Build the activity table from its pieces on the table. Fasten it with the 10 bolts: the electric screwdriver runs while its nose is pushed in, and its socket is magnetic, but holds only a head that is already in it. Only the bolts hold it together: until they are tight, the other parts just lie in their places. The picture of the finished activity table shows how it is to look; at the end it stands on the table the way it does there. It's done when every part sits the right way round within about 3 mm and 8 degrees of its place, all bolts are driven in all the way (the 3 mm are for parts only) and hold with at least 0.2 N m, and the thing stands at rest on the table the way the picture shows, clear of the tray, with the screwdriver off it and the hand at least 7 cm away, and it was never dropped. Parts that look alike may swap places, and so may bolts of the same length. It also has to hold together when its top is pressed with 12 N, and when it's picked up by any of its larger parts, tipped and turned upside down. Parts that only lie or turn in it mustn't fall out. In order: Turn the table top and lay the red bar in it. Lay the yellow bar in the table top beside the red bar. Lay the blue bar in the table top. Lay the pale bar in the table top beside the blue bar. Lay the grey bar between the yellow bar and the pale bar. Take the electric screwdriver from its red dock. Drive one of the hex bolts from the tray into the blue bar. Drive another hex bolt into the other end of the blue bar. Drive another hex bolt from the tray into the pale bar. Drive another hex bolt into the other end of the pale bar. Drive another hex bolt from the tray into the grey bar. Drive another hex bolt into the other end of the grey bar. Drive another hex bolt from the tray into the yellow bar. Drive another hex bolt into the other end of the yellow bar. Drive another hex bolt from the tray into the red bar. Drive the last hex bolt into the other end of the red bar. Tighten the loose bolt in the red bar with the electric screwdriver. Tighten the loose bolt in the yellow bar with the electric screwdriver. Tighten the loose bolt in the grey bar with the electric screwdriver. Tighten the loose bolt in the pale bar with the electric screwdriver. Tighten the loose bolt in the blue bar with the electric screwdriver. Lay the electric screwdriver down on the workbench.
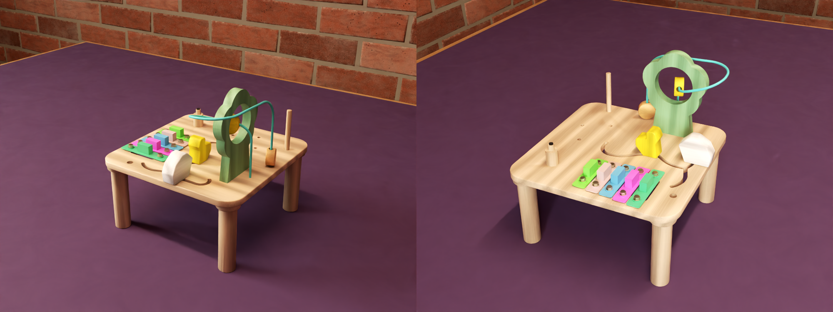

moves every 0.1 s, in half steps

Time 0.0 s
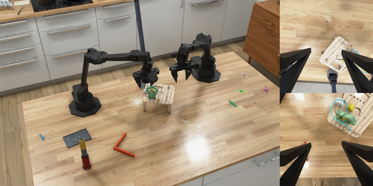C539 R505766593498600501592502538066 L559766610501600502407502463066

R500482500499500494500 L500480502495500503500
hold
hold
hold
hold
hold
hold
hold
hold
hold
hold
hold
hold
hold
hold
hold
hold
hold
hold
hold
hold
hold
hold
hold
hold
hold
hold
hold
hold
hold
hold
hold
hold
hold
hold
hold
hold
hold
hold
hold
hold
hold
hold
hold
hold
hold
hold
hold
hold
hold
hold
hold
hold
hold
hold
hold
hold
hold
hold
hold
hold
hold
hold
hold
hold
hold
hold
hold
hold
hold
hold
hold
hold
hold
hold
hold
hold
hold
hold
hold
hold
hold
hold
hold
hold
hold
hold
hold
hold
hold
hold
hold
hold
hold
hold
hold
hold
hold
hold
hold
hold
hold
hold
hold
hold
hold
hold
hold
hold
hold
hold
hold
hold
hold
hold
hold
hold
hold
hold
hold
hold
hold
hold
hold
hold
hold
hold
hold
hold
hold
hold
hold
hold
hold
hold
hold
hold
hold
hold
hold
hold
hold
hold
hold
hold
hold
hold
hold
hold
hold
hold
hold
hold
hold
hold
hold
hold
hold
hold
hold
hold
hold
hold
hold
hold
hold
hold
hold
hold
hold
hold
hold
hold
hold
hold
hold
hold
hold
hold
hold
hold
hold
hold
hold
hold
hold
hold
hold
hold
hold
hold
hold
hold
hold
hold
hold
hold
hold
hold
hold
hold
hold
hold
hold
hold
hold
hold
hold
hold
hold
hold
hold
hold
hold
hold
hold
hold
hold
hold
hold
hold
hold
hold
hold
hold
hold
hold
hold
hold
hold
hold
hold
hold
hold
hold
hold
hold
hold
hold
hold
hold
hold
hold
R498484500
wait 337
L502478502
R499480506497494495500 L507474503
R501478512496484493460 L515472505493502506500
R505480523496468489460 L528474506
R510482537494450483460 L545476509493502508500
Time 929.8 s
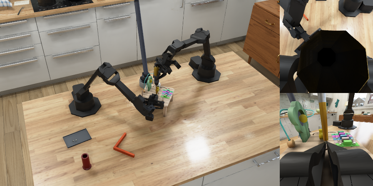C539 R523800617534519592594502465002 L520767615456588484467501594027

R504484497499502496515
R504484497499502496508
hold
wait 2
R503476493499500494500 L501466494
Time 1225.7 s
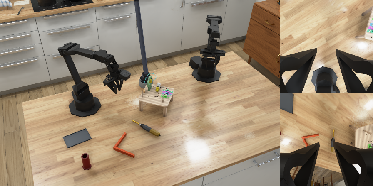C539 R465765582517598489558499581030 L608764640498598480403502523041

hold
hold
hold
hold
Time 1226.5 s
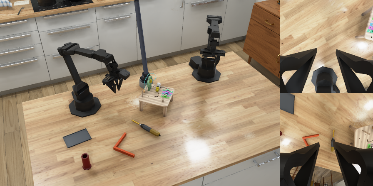C539 R464765582517598489558499581030 L608764640498598480403502523041

hold
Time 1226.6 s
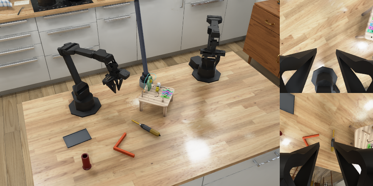C539 R464765582517598489558499581030 L608764640498598480403502523041

hold
hold
hold
hold
hold
hold
hold
hold
hold
hold
hold
hold
hold
hold
hold
hold
hold
hold
hold
hold
hold
hold
hold
hold
hold
hold
hold
hold
hold
hold
hold
hold
hold
hold
hold
hold
R502480498
done
